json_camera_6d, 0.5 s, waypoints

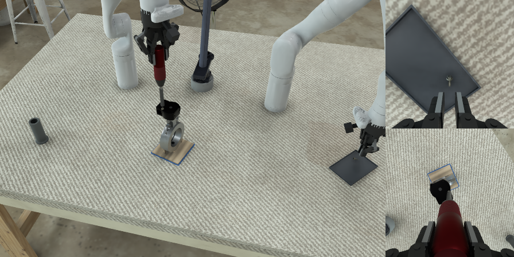R -99 -215 1030, 0 72 69, -80 41 -43, 35. L 600 73 1248, 0 71 70, 10 -70 71, 13. Camera 989, 0 -71 -70
{"right": {"position": [-0.099, -0.215, 1.030], "rotation": [0.596, 0.553, -0.583, -0.803, 0.411, -0.431], "gripper": 0.035}, "left": {"position": [0.600, 0.073, 1.248], "rotation": [-0.995, -0.067, 0.071, 0.097, -0.698, 0.710], "gripper": 0.013}}

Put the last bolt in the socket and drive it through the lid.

{"right": {"position": [-0.099, -0.215, 1.029], "rotation": [0.596, 0.552, -0.583, -0.803, 0.411, -0.431], "gripper": 0.025}, "left": {"position": [0.600, 0.078, 1.251], "rotation": [-0.995, -0.066, 0.070, 0.096, -0.699, 0.709], "gripper": 0.013}}
